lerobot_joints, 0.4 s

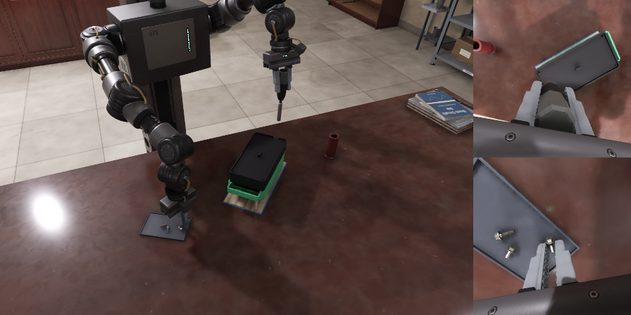R joints 85 9 -117 33 -69 20 105, 680 -252 17, 1 1 -100, -25 97 1, 10. L joints 128 19 -115 84 -73 25 -33, 617 181 351, 23 -4 -97, -13 -99 0, 29. Torso joints 683. Base. Camera 1420 -508 922, -65 41 -64, 54 84 0
{"right_j1.pos": 85.4, "right_j2.pos": 8.6, "right_j3.pos": -117.4, "right_j4.pos": 33.5, "right_j5.pos": -69.2, "right_j6.pos": 20.3, "right_j7.pos": 105.4, "right_grip.pos": 9, "left_j1.pos": 127.5, "left_j2.pos": 18.6, "left_j3.pos": -115.5, "left_j4.pos": 84.2, "left_j5.pos": -73.0, "left_j6.pos": 25.0, "left_j7.pos": -32.9, "left_grip.pos": 26, "t1.pos": 683.1, "forward.pos": 0.0, "left.pos": 0.0, "turn_left.pos": 0.0}

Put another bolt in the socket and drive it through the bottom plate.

{"right_j1.pos": 84.9, "right_j2.pos": 8.2, "right_j3.pos": -117.9, "right_j4.pos": 32.5, "right_j5.pos": -68.9, "right_j6.pos": 20.7, "right_j7.pos": 105.2, "right_grip.pos": 9, "left_j1.pos": 127.5, "left_j2.pos": 18.5, "left_j3.pos": -115.5, "left_j4.pos": 84.0, "left_j5.pos": -73.1, "left_j6.pos": 25.1, "left_j7.pos": -33.0, "left_grip.pos": 0, "t1.pos": 683.2, "forward.pos": 0.2, "left.pos": 0.0, "turn_left.pos": 0.0}
